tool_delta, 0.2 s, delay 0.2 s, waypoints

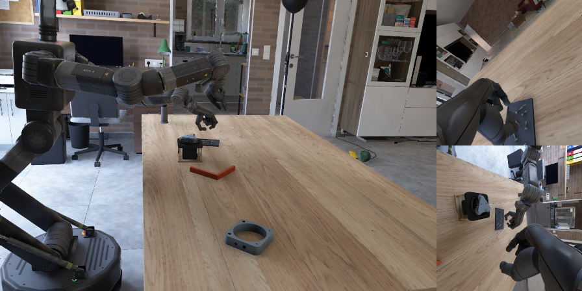R 31 286 1380, 51 81 29, -60 10 79, 11, tips 15 29 125, 15 66 125, 6 43 74, -10 40 66, -22 39 60. L -26 461 1659, 16 98 14, -92 20 -33, 4, tips 18 -33 107, 18 -61 108, 6 -43 74, -10 -40 66, -21 -39 60. Base. Camera 536, 2 31 95, 100 -5 0

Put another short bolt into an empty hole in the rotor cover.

R500500500500500502501t500500500i500500500m500500500r500500500l501500500 L488495541492504489499t500500500i500500500m500500500r500500500l500500499 B500500500
